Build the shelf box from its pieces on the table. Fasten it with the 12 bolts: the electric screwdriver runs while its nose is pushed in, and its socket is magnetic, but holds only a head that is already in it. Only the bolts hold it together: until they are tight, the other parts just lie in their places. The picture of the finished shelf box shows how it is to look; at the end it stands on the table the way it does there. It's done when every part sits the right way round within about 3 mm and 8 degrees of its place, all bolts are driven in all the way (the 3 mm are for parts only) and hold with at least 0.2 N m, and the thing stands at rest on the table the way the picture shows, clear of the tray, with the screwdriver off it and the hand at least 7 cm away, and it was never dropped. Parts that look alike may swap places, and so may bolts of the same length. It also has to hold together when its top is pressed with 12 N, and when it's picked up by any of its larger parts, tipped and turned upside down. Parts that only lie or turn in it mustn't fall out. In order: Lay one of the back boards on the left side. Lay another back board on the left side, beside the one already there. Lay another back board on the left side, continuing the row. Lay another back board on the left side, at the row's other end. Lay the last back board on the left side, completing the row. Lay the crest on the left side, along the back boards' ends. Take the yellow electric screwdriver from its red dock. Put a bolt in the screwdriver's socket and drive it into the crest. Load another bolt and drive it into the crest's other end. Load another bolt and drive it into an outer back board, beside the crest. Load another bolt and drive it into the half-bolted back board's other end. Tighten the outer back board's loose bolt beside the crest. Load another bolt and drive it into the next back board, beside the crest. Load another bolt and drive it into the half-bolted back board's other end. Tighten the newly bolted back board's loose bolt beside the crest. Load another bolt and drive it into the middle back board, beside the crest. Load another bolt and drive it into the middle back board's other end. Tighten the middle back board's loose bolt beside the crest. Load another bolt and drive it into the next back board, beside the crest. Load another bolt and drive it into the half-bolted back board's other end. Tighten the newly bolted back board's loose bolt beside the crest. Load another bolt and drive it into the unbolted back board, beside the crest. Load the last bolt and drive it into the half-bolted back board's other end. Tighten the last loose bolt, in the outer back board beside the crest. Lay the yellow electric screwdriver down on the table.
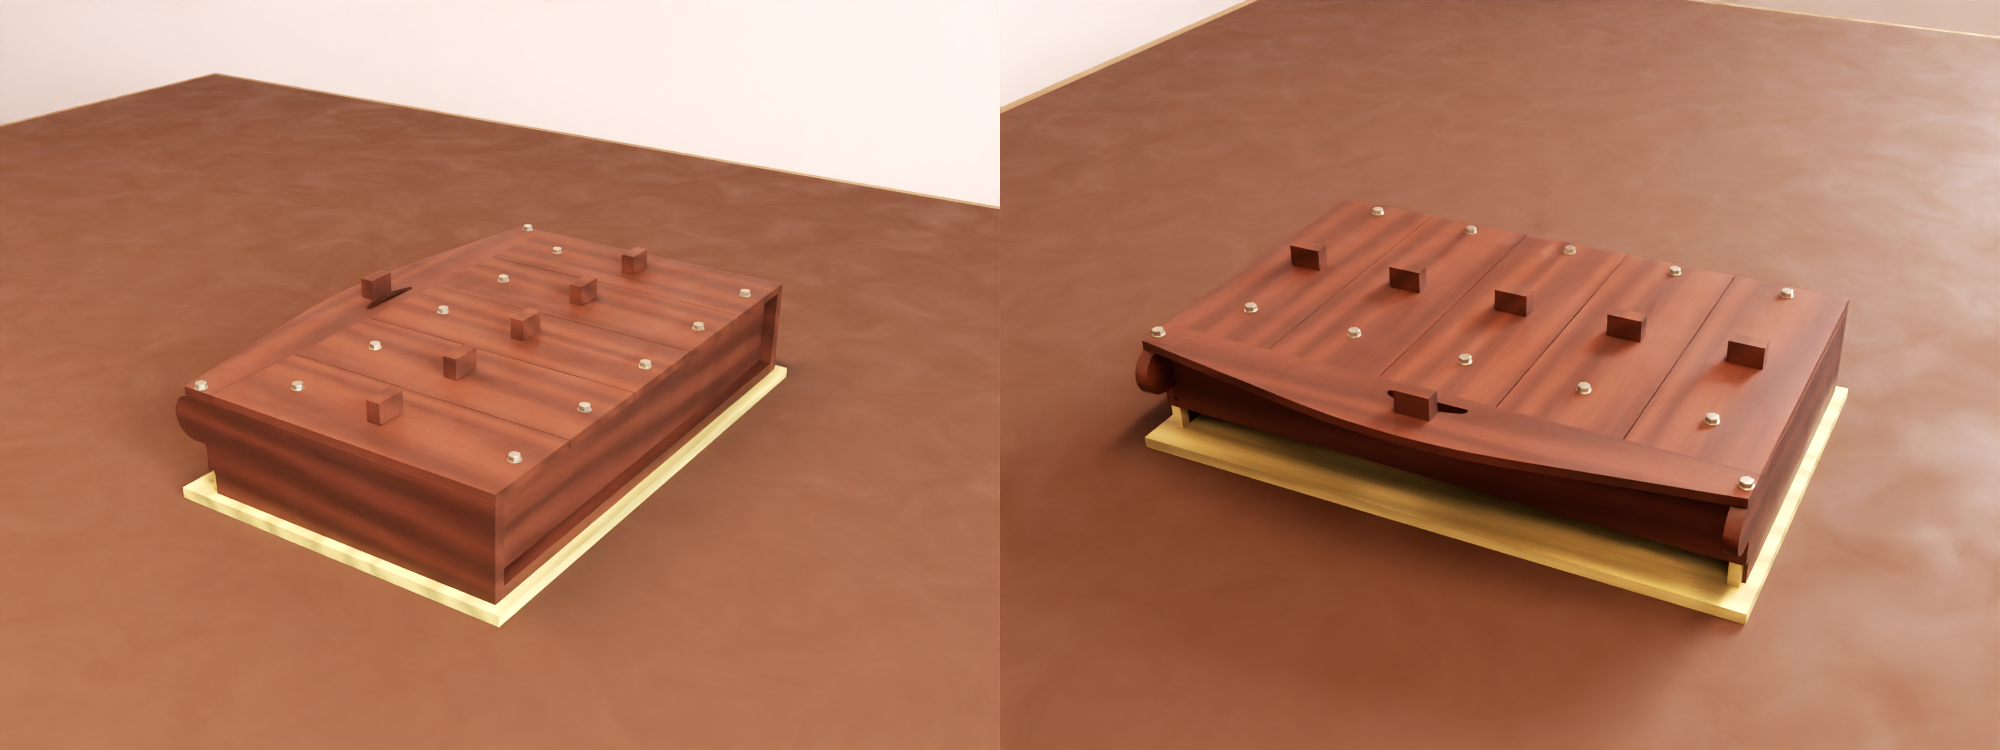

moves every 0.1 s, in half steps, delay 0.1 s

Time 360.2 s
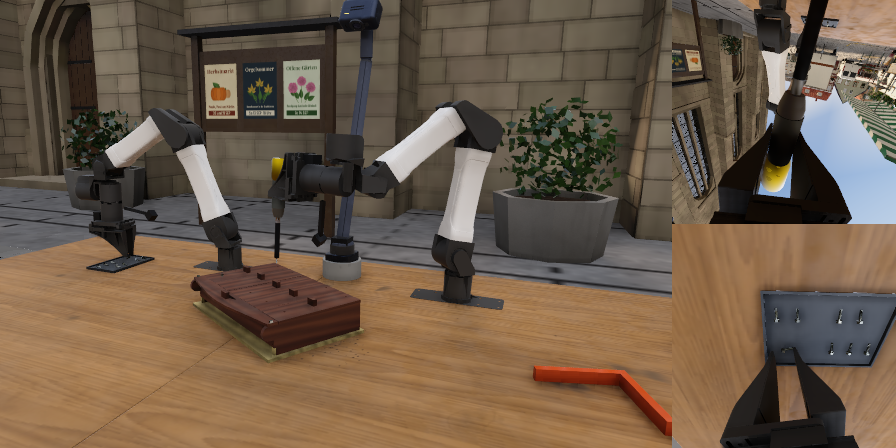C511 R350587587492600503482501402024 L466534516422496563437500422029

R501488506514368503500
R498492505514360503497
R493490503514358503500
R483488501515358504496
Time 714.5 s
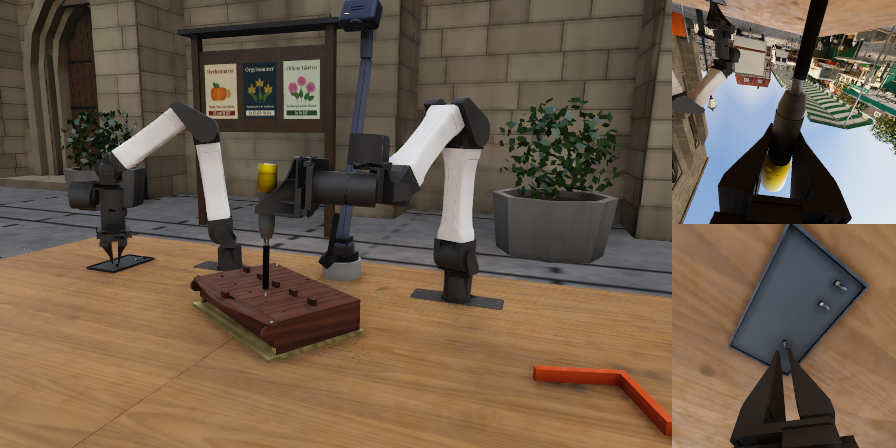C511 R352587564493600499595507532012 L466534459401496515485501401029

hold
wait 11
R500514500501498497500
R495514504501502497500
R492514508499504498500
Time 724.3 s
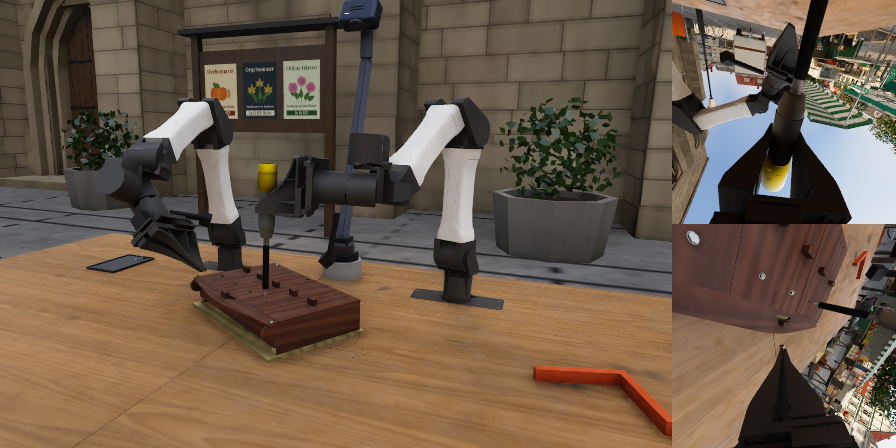C511 R442563465561564452566426485002 L466534458401496515485500401029

R602496464525492467500
R573496472518494477500
R544496481
R524494485504498489500
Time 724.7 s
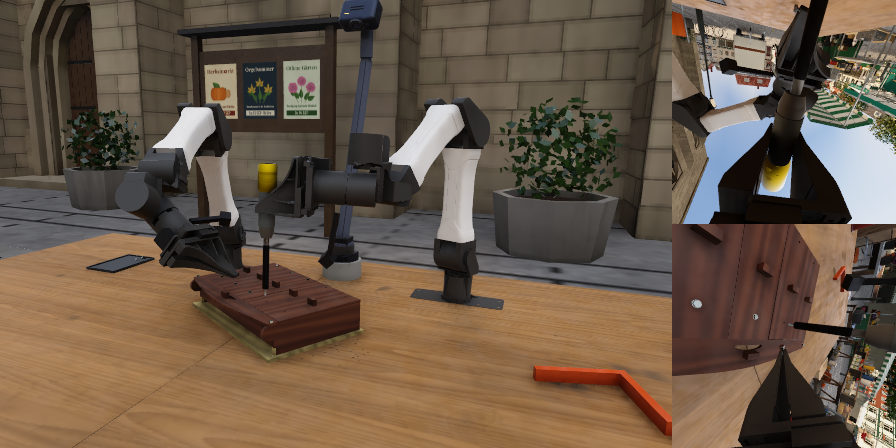C511 R457564460571560463556420479002 L466534458401496515485500401029

R512496488
hold
hold
hold
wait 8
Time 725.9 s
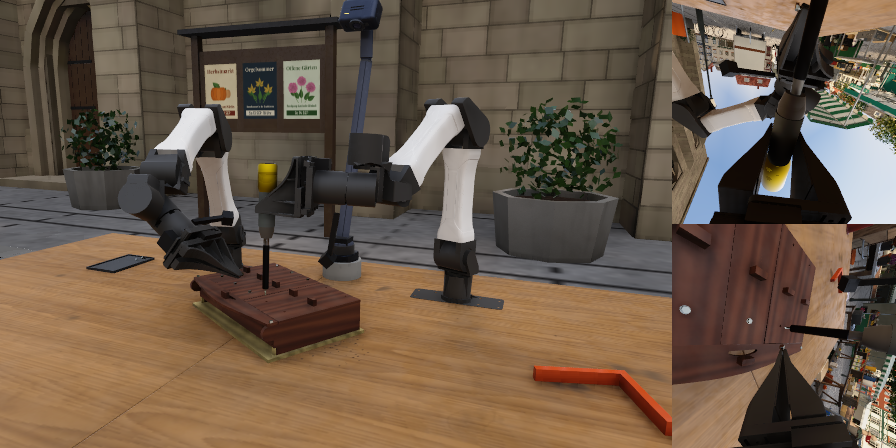C511 R458563460572559464555419477002 L466534458401496515485500401029

hold
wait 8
R503496492499500498500 L498462495488500512500
R499494498 L497480488492500508500
R497494499498500501500 L498488486493500505500
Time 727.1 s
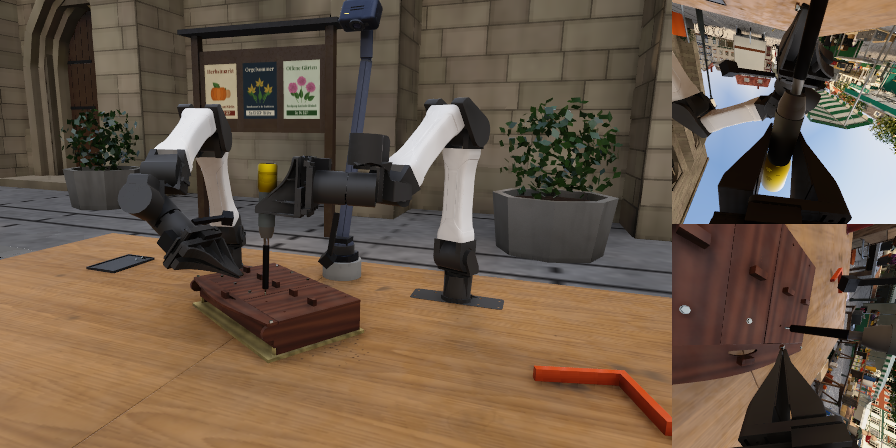C511 R458563460572559464555419477002 L466534458401496515485500401029

L495492485
L495494485495500504500
R500494500 L495492485
L496486486
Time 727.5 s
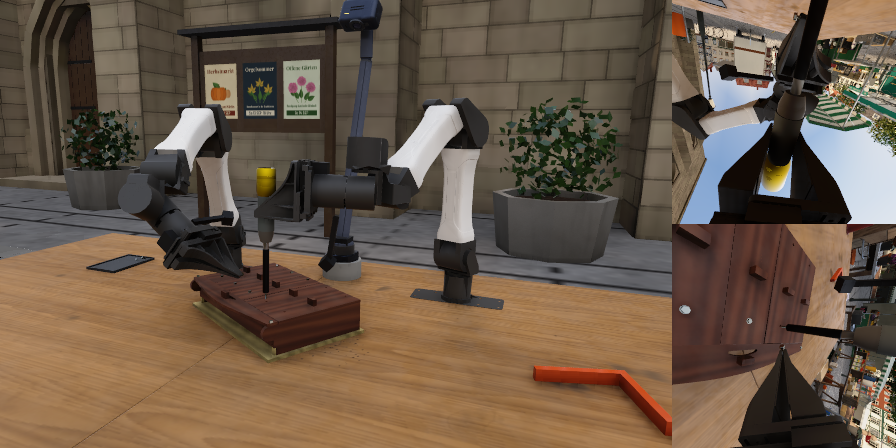C511 R458563460572559464555419477002 L466536458401498515485502401029

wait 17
L499478487492500508500
L499480487
L499482487
L501482487
hold
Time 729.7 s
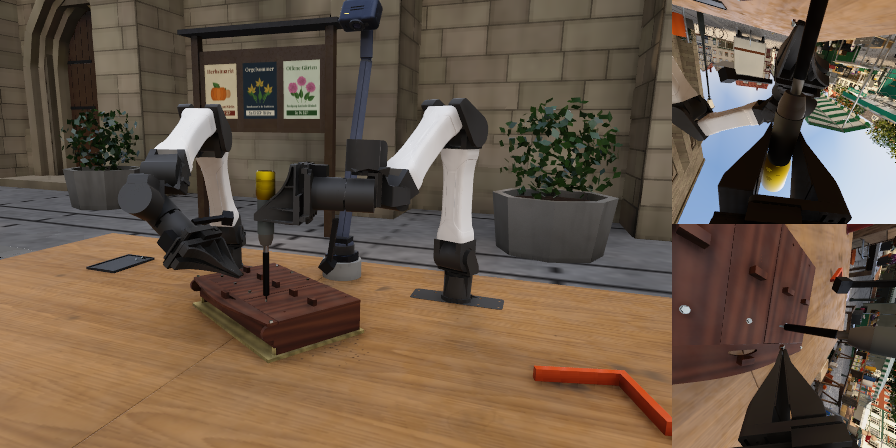C511 R458563460572559464555419478002 L466537457401498515485503401029

hold
hold
hold
L496476495
L493474499
L491474500
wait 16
L492468497490500511500
L491454500487498515500
L490448502485498515500
L488448503
hold
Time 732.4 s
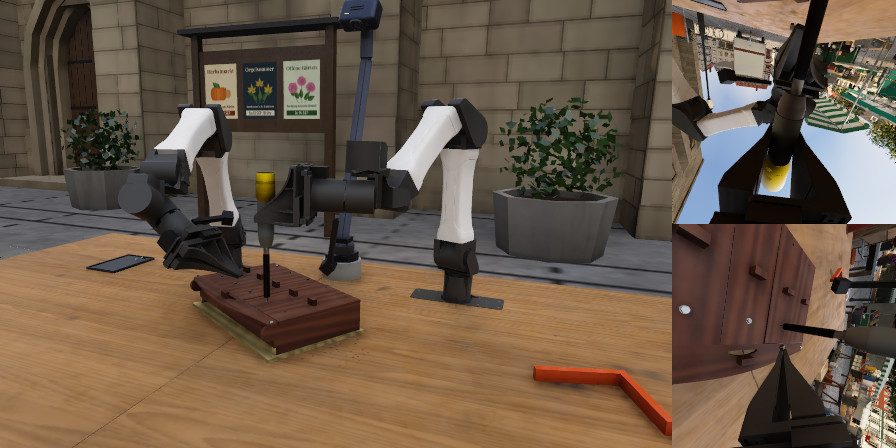C511 R458563460572559464555419478002 L465538458401498515485504401029

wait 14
L493456499487500515500
L493470494490500511500
L493482490492500508500
L493484490
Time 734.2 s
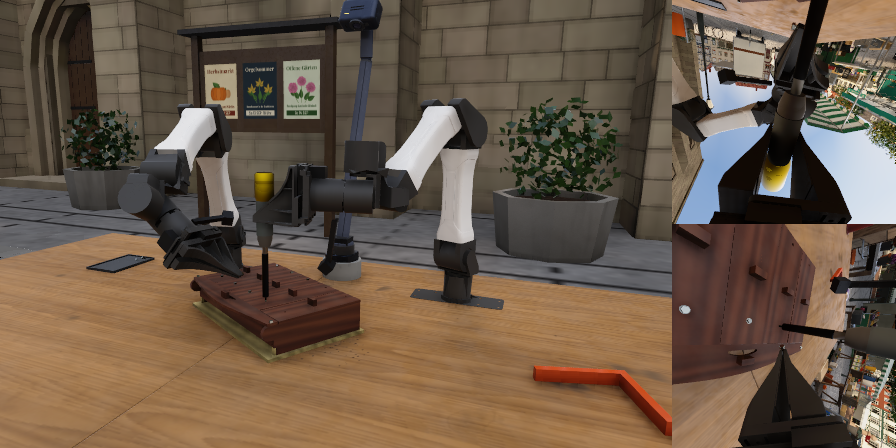C511 R458563460572559464555419478002 L465538458401498515485503401029

L493488490494500507500
L494490492495500504500
L496496495497500503500
L497508497502500499500
L499516492503498497500
L501514478499492498500
L502512469497490499500
L502512469497488499500
L502512469
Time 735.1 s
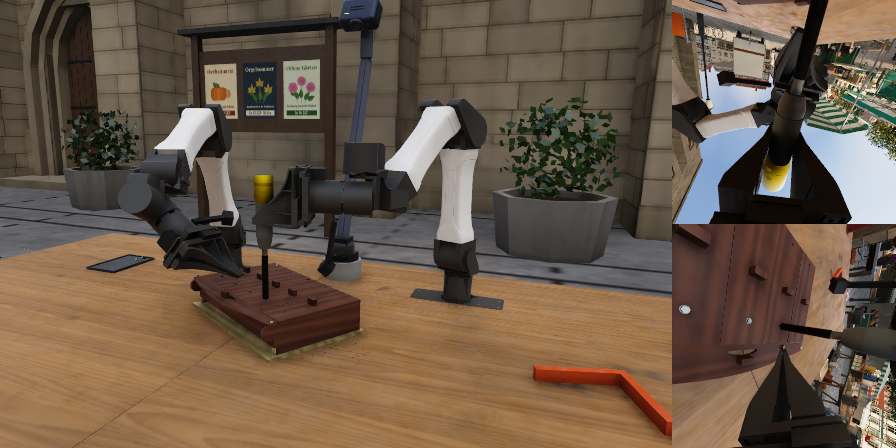C511 R458563460572559464555419478002 L465539457401499514486504401029

hold
L502510471
hold
hold
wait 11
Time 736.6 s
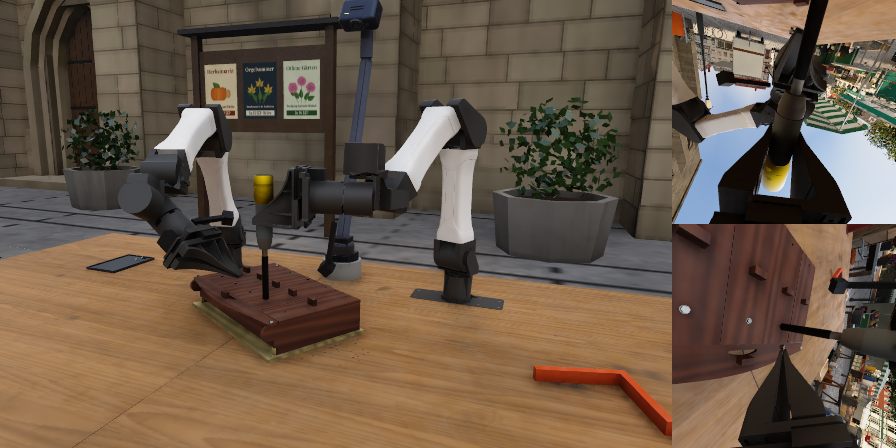C511 R458563460572559464555419478002 L465539457401499514486504401029

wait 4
L500512480499492498500
L500516491501496497500
L502546499511498486500
L507588506524498474500
L513620514534500463500
L519648524545500454500
L522654525547500453500
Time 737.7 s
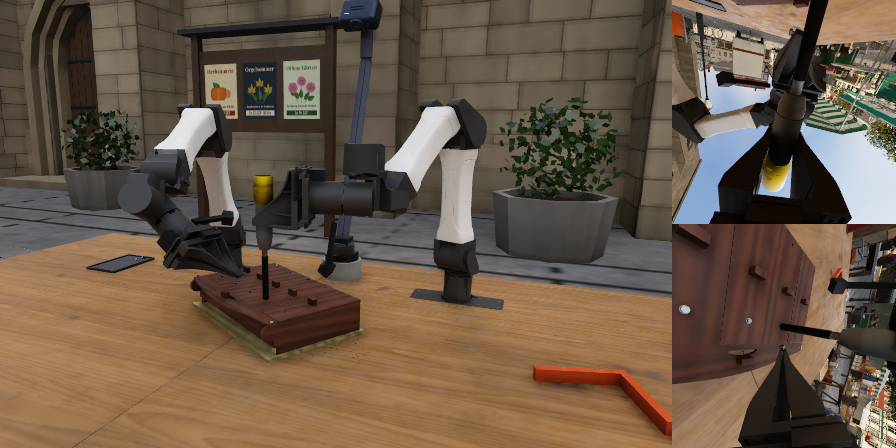C511 R458563460572559464555419478002 L465540457401500514486505401029

L525652526547500453500
hold
hold
L526648524
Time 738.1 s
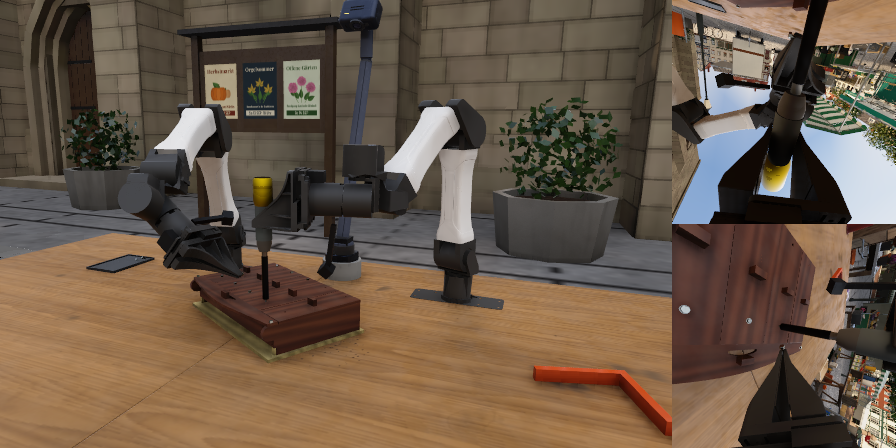C511 R458563460572559464555419478002 L465541457401501515485506401029

hold
L526648524
L526648524545500454500
hold
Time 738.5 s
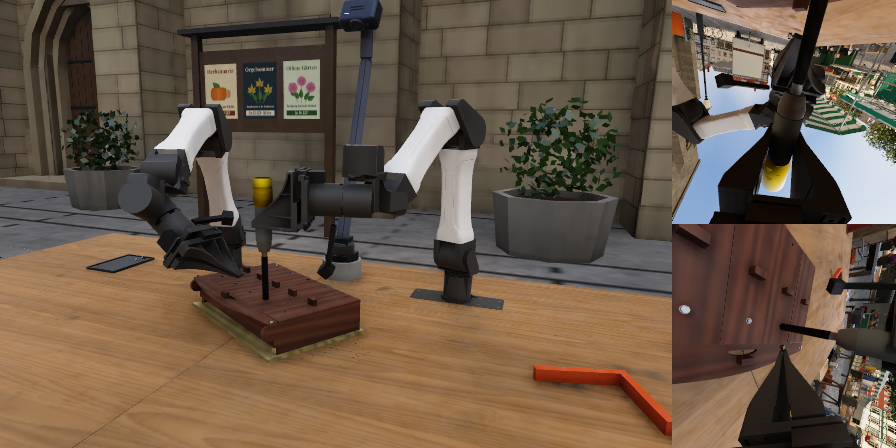C511 R458563460572559464555419478002 L465541457401501515486506401029

hold
L516610517533500466500
L505556507517500484500
L499508498503500497500
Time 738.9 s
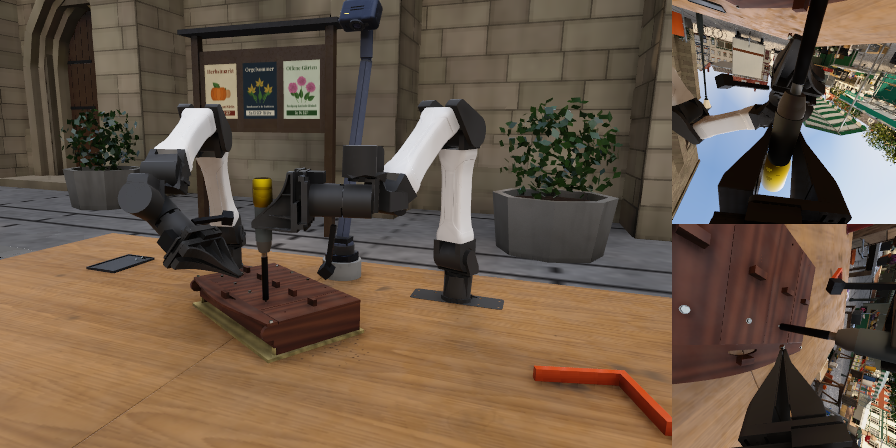C511 R458563460572559464555419478002 L465541457401501515486506401029

L495466493489500509500
L495454493486500513500
L494458492486498513500
L494462492
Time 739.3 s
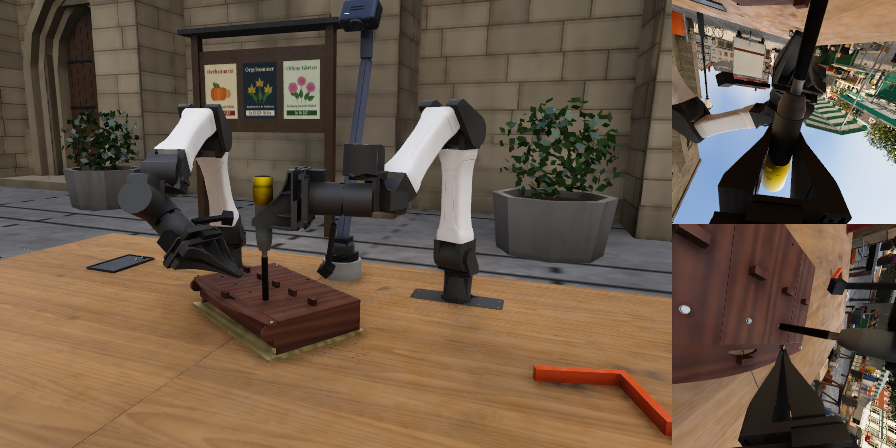C511 R458563460572559464555419478002 L465540457401499515485505401029

L494462492
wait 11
L495456493484498514500
L497430493478498520500
L499404494472498525500
L501386493468498532500
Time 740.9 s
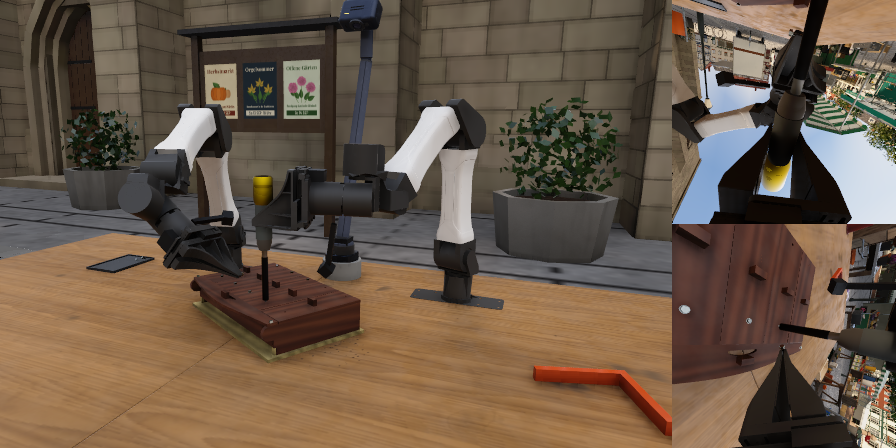C511 R458563460572559464555419478002 L465539457401499515485505401029

L500372496463498536500
L500362496460498537500
L501354497459498540500
L501348497455498542500
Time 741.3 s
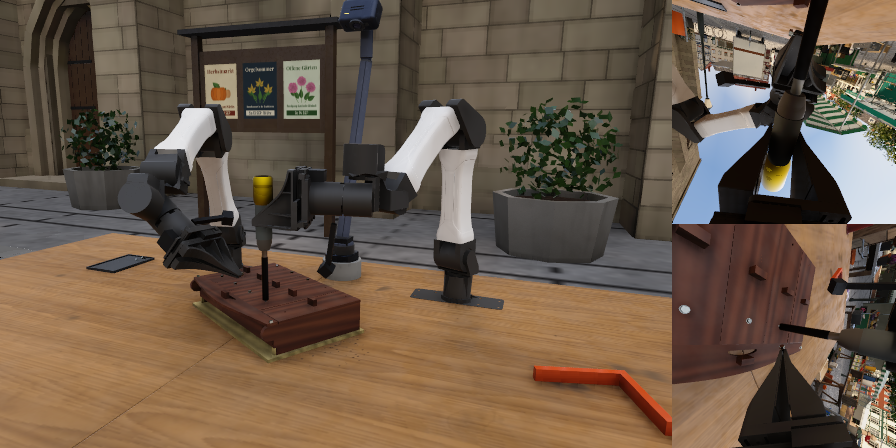C511 R458563460572559464555419478002 L465539457401499514485505401029

L502344499
L506348504457500541500
L512354508460500537500
L516376512467502530500
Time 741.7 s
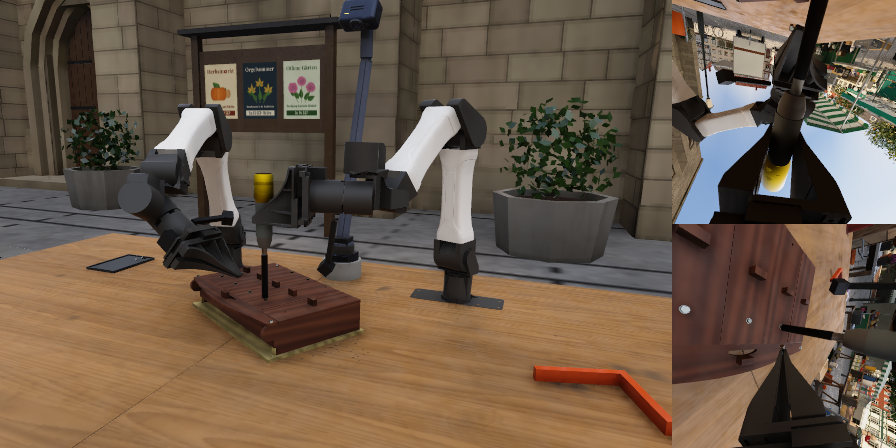C511 R458563460572559464555419478002 L465536457401497515485502401029

L518408516477502521500
L515428513480502515500
L511438510484502514500
hold
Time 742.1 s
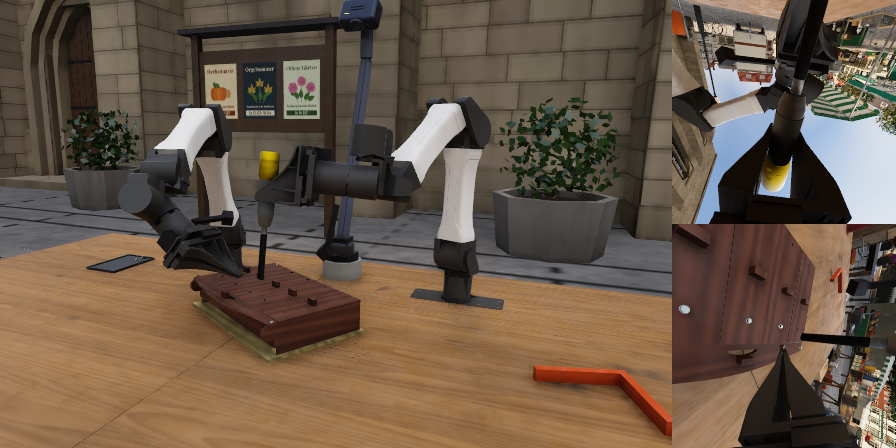C511 R458563460572559464555419478002 L466528458402492515485495401029

hold
hold
hold
hold
hold
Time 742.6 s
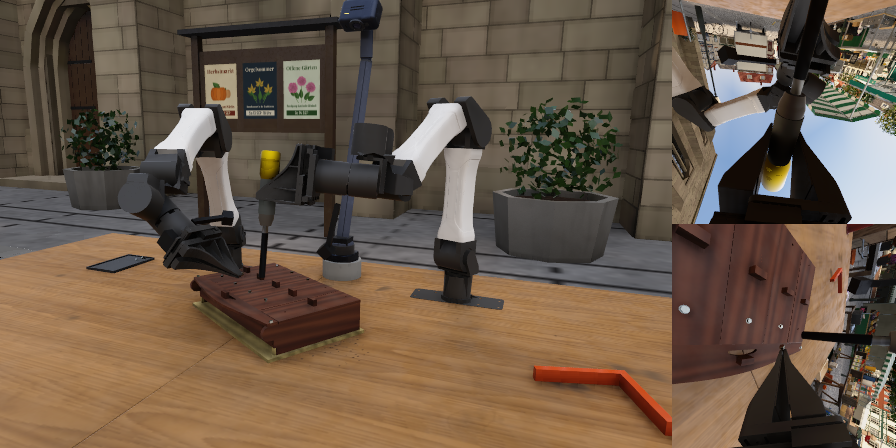C511 R458563460572559464555419478002 L467528459402492516485495401029

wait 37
R498494501500500500500
R493488505506508493500
R484478509516518486500 L505444502
R467476514533536475500 L491436495487496519500
R444476518548554466500 L473424483491490524500
R423476523561570456500 L446412476497484532500
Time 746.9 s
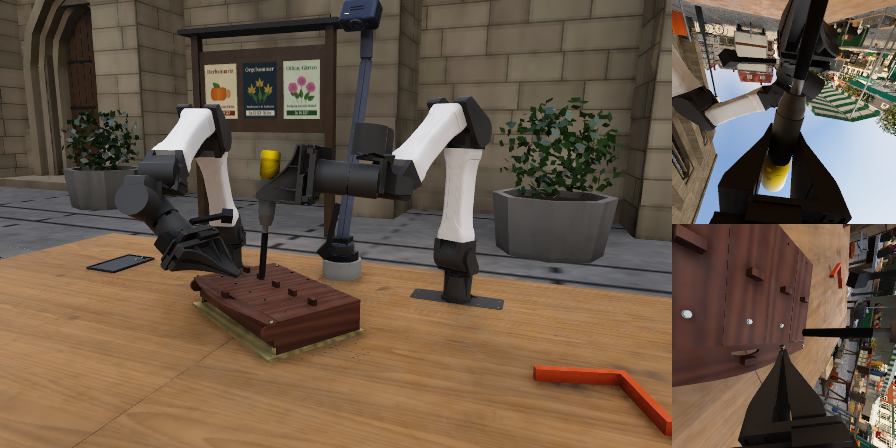C511 R455563461572559463550419468002 L466528459402492516484495401029

R407474523568582451500 L418400468505478541500
R401474524572588444500 L391396476513478549500
R400476526572590440500 L379396488521478552500
R401480528572590436500 L374396501528480558500
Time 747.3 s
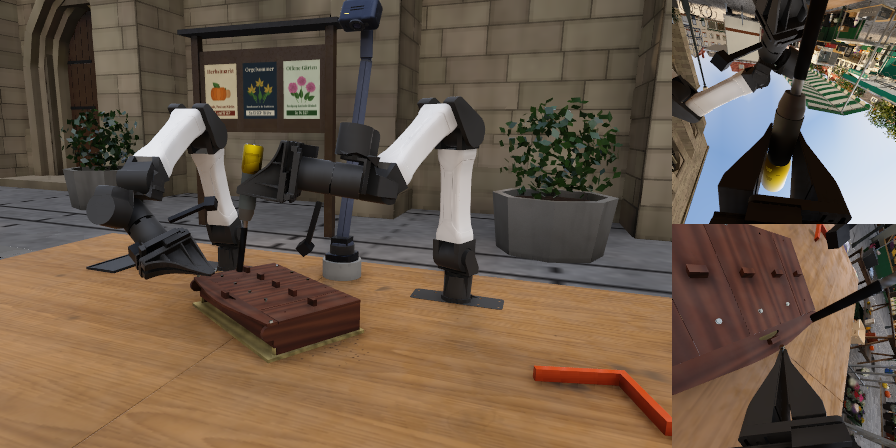C511 R441564465568559456516430431002 L456525457402484509491502400029

R403484532571590434500 L371392515531484561500
R402490536568590431500 L380398524532486562500
R404494540563590431500 L392408532530490559500
R413496540556582434500 L416424532525494552500
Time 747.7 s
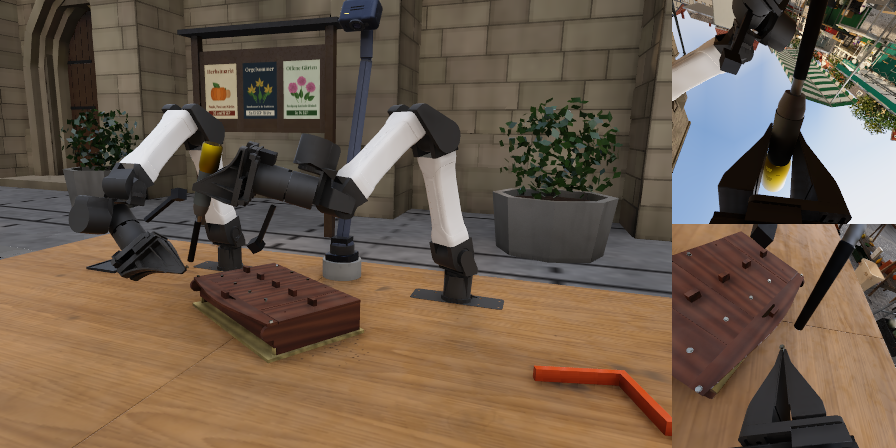C511 R426565470563558448467459415002 L436523460404471501494517402029

R424496540546574441500 L435438526519496544500
R442494532534556452500 L458448514513496536500
R460492524520540467500 L474454505
R478488514 L488450499501496528500
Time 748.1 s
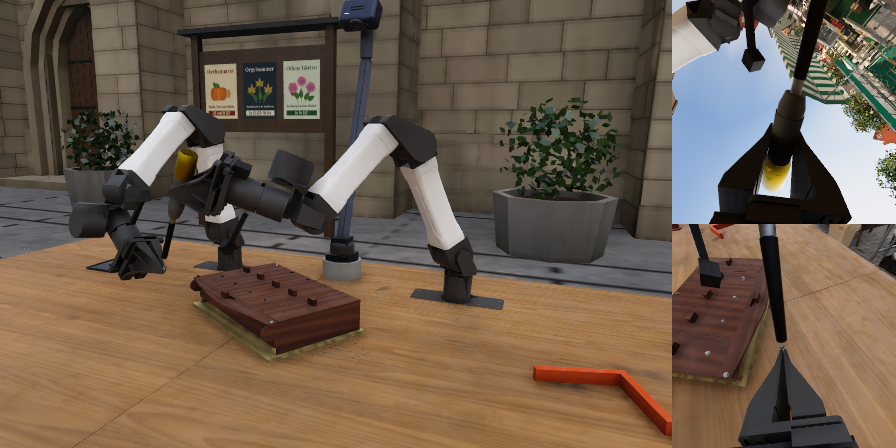C511 R415567477558556441433492427002 L425527465406465497493529405029

L495442498
R499486503498506495500 L499432498
R501486502
L503420501
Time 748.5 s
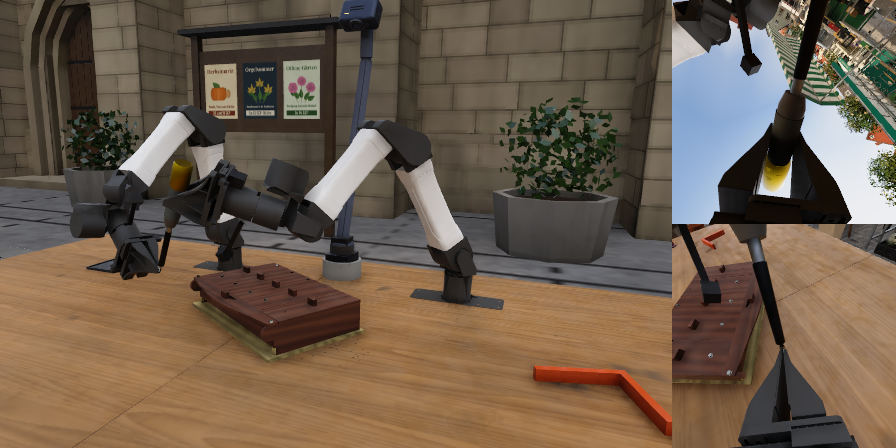C511 R413567478557556439428499431002 L424530465406466495494532405029

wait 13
L505426502
R504484500494500496500 L511422500492498526500
R506482499493498494500 L515420500491498524500
R508480499492498492500 L517418499
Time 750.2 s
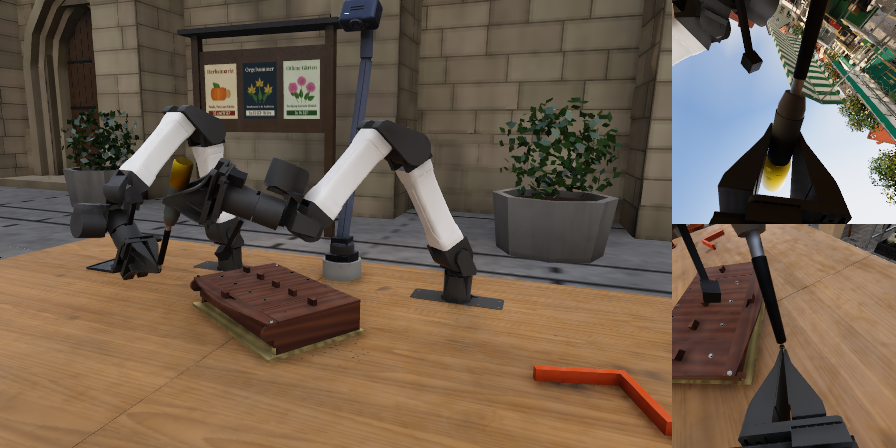C511 R413567478557556439428499431002 L424529465407465495493531405029

R508478499492498491500 L515422500
R507474497490498491500 L513432505491500519500
R507470497488496492500 L508446508494500516500
R508468494488496492500 L505460511496502511500
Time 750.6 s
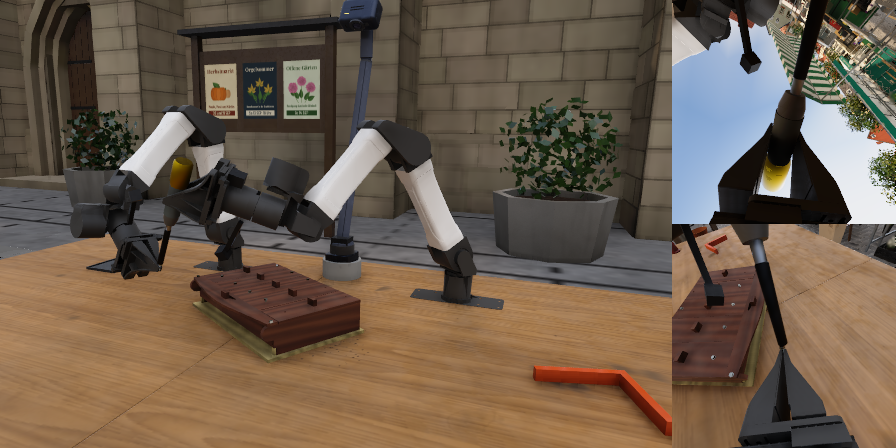C511 R413566477558554439428499431002 L424529464407465495494531405029

R508464494486496493500 L503470512497502508500
R509464490482496495500 L504472509496502506500
R509462485479494498500
R508462483
R507462482478494501500
R507462482478494501500
R508462483478494501500 L504472509
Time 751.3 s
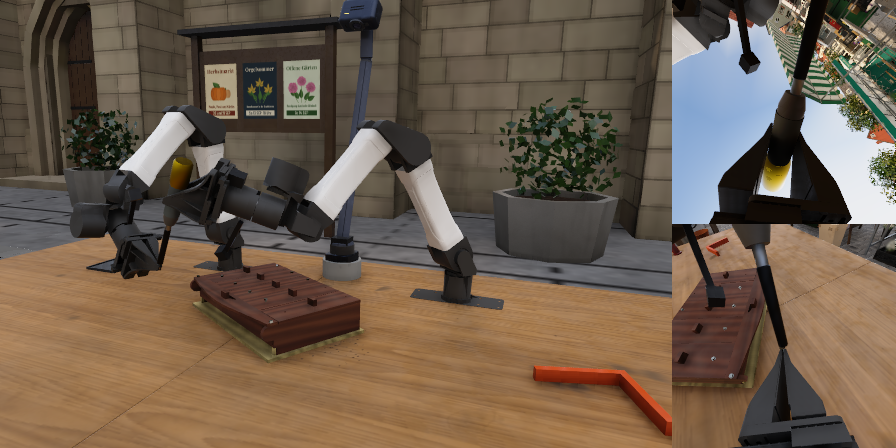C511 R414566477559553439429498430002 L424529465406465495493531405029

hold
R509464485
hold
hold
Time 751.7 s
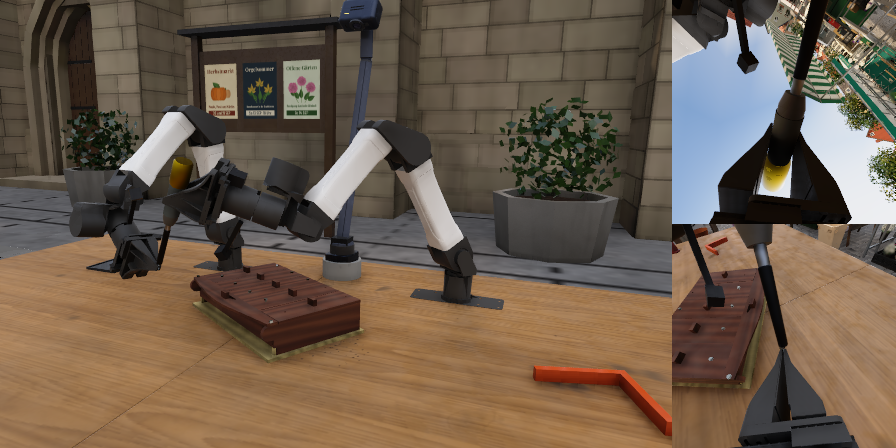C511 R414565477558553438429496430002 L424529464407465494494531405029

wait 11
R509466490 L505470511
R506470493487496495500 L506458508496502511500
R505474498490498493500 L509448505493500514500
R505470498488498492500 L507456506494500511500
R507466495486496493500 L504468509497502508500
R507464490482496495500 L504470509
R510462487481494497500
R509462485479494498500
R508462483478494499500 L504470509
R510462483
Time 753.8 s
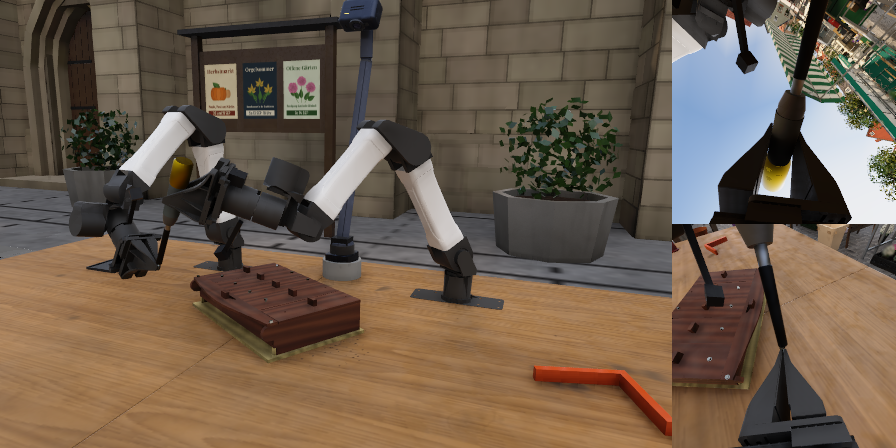C511 R414565476558552438429495430002 L424529464407465494494531405029

R510462483478492499500
hold
L503472512496504506500
hold
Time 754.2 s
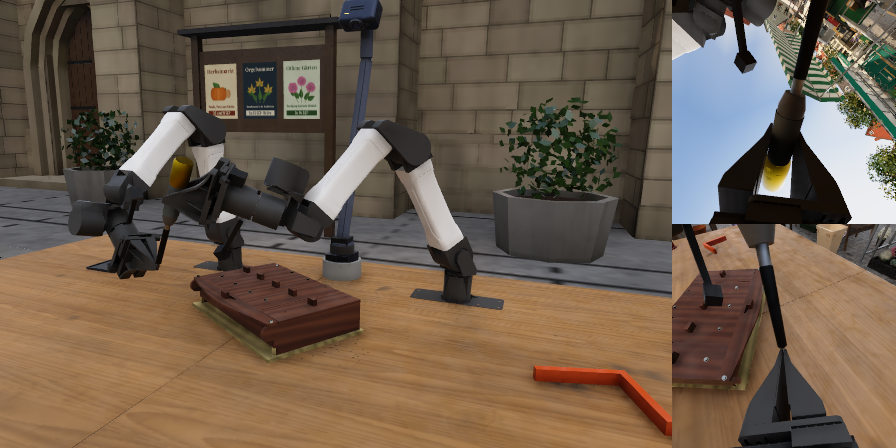C511 R413565475557552437429492430002 L424529464407464493495531405029

R510464489483494496500
hold
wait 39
R509466490483494496515
R509466490483494496510
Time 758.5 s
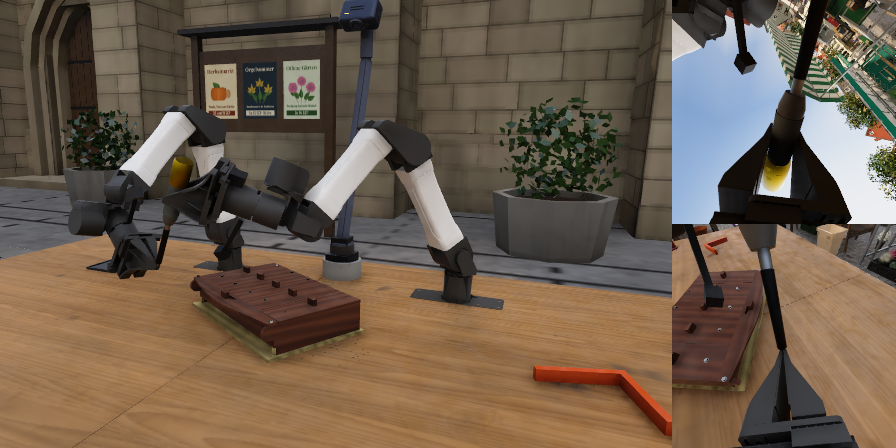C511 R414565475558551437430492429002 L424529464407464494495531405029

hold
hold
hold
hold
hold
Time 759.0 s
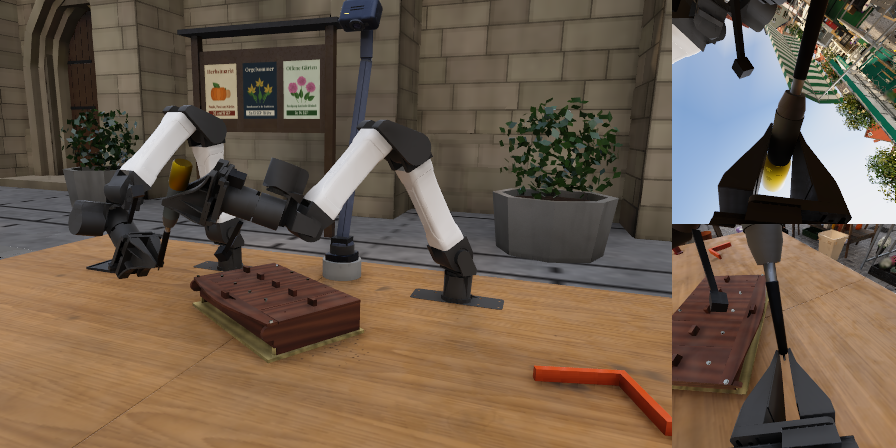C511 R415563475559549436430491429012 L424530464406466493495532405029

R500476491489498500500
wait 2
R499480492492498501500 L510446509493502514500
R496488495495500504500 L520410506492502521500
R494496496498500505500 L529388502489502525500
R492508501500500504500 L536382502490502522500
R487522506501500506500 L547380503487504519500
R481538513503502512500 L564376502480504515500
R469550518507502521500 L589376503472504510500
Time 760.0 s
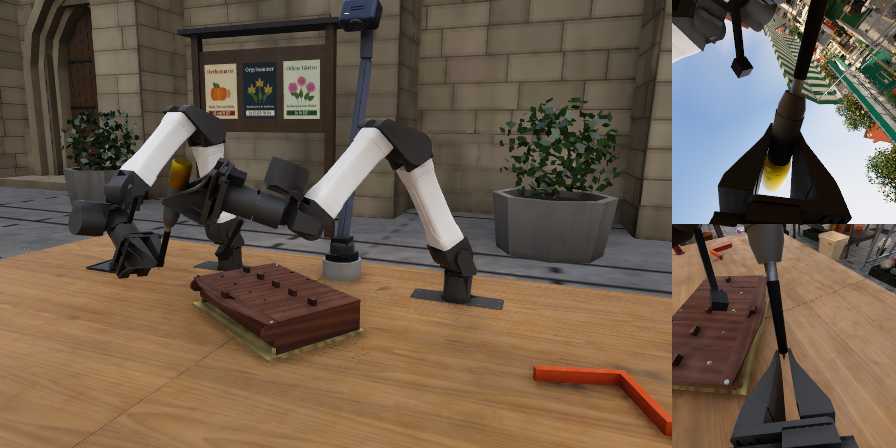C511 R414563475559549436430491429012 L425529463406466493496532405029

R445556524507504532500 L616380506465504505500
R425552533506504543500 L634392511461504500500
R405542546505506557500 L644408520460504498500
R390532557504504564500 L650428528461506495500
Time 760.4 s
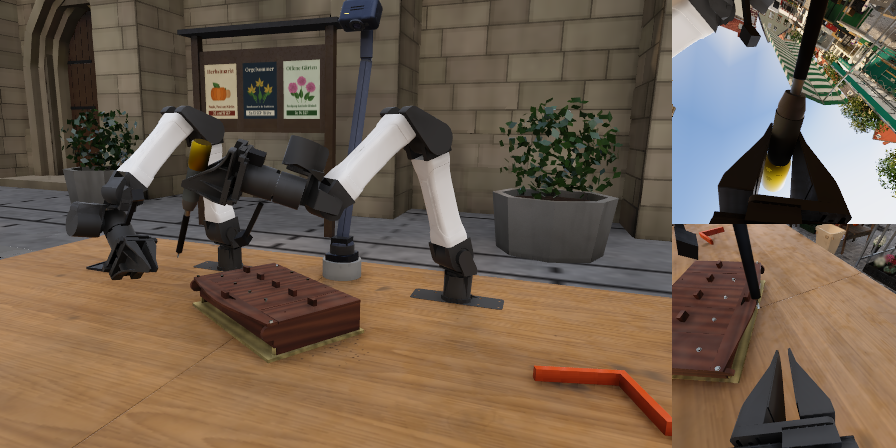C511 R409568477553554435430484430012 L436521462405469497495524403029

R381530567506504569500 L651448536462508493500
R381526576509500570500 L650470543463510490500
R384526588515498568500 L646488549465510489500
R389524597518496566500 L642502556465510489500
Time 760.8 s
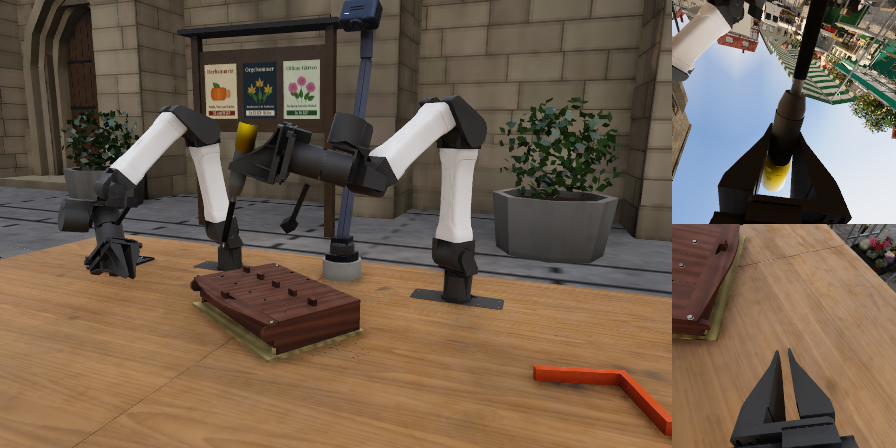C511 R393573485534567434432469434012 L456515464403475502495512401029

R393522604524494564500 L639514563465512489500
R397522613527494560500 L635526568467512490500
R403518621531492556500 L625534570468512492500
R408516630534490553500 L610540566473510492500
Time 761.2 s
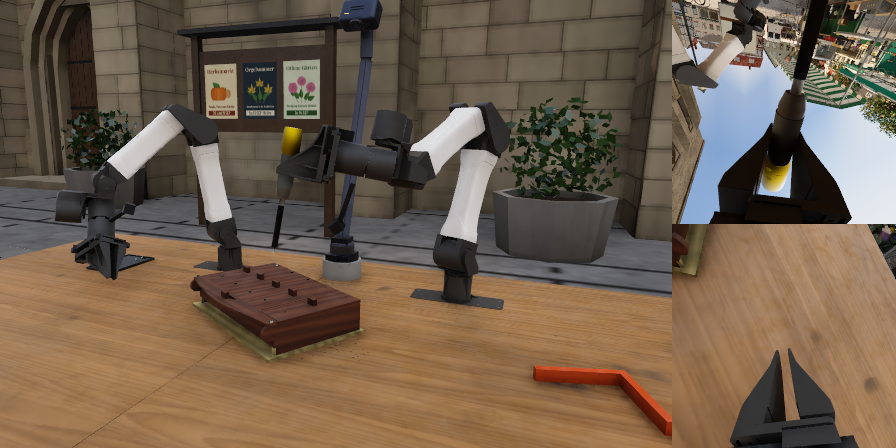C511 R378577498514578439440458432012 L476519471402483507493501400029

R417512635537490549500 L590546556477508493500
R426510640539488544500 L567546538483506492500
R434508647542486541500 L541546519490504491500
R441504655545484537500 L521542502497502493500
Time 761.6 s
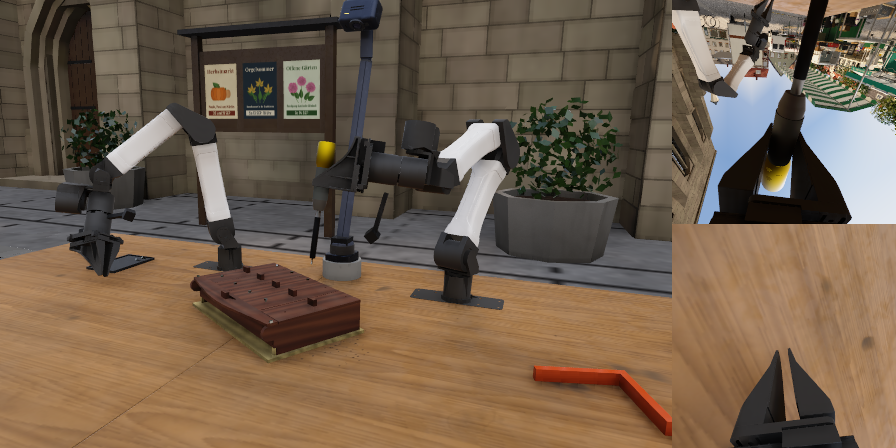C511 R365581515497587451448456426012 L491526479401489511489494401029

R449500662548484534500 L506534493499502494500
R458496669550482528500 L500524491498500496500
R469492673552482523500 L498514490497500499500
R480486675552480519500 L500504491
